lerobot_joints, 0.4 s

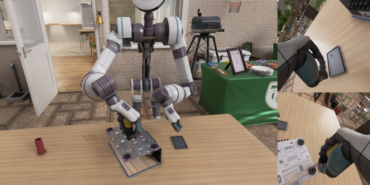R joints 57 29 -28 77 64 -86 -38, 789 -219 256, -4 -5 -100, 50 86 -7, 24, tips 21 34 152, 34 77 154, 9 80 153. L joints 24 17 -43 111 -23 -101 42, 558 103 72, -3 39 -92, -97 -22 -6, 0, tips 24 -50 132, 28 -66 134, 9 -56 79. Torso joints 559. Base. Camera 1485 -258 782, -90 11 -42, 13 99 -1
{"right_j1.pos": 57.0, "right_j2.pos": 28.6, "right_j3.pos": -27.6, "right_j4.pos": 77.2, "right_j5.pos": 64.1, "right_j6.pos": -85.9, "right_j7.pos": -38.1, "right_grip.pos": 20, "right_thumb_x.pos": 21.1, "right_thumb_y.pos": 33.8, "right_thumb_z.pos": 152.5, "right_index_x.pos": 34.4, "right_index_y.pos": 76.7, "right_index_z.pos": 154.2, "right_middle_x.pos": 8.8, "right_middle_y.pos": 79.8, "right_middle_z.pos": 153.4, "left_j1.pos": 23.6, "left_j2.pos": 16.7, "left_j3.pos": -43.1, "left_j4.pos": 110.8, "left_j5.pos": -23.3, "left_j6.pos": -100.9, "left_j7.pos": 42.0, "left_grip.pos": 0, "left_thumb_x.pos": 24.4, "left_thumb_y.pos": -50.2, "left_thumb_z.pos": 132.4, "left_index_x.pos": 28.1, "left_index_y.pos": -66.2, "left_index_z.pos": 134.3, "left_middle_x.pos": 9.0, "left_middle_y.pos": -55.7, "left_middle_z.pos": 78.6, "t1.pos": 558.9, "forward.pos": 0.0, "left.pos": 0.0, "turn_left.pos": 0.0}

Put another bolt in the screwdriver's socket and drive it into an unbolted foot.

{"right_j1.pos": 57.0, "right_j2.pos": 28.6, "right_j3.pos": -27.6, "right_j4.pos": 77.3, "right_j5.pos": 64.1, "right_j6.pos": -85.9, "right_j7.pos": -38.0, "right_grip.pos": 7, "right_thumb_x.pos": 23.6, "right_thumb_y.pos": 65.7, "right_thumb_z.pos": 141.5, "right_index_x.pos": 31.3, "right_index_y.pos": 63.4, "right_index_z.pos": 149.5, "right_middle_x.pos": 7.9, "right_middle_y.pos": 63.7, "right_middle_z.pos": 146.4, "left_j1.pos": 25.2, "left_j2.pos": 18.1, "left_j3.pos": -47.5, "left_j4.pos": 111.8, "left_j5.pos": -26.4, "left_j6.pos": -103.2, "left_j7.pos": 36.7, "left_grip.pos": 0, "left_thumb_x.pos": 25.3, "left_thumb_y.pos": -54.2, "left_thumb_z.pos": 130.4, "left_index_x.pos": 28.7, "left_index_y.pos": -62.6, "left_index_z.pos": 132.4, "left_middle_x.pos": 8.9, "left_middle_y.pos": -55.9, "left_middle_z.pos": 79.4, "t1.pos": 559.1, "forward.pos": 0.1, "left.pos": 0.2, "turn_left.pos": 0.0}
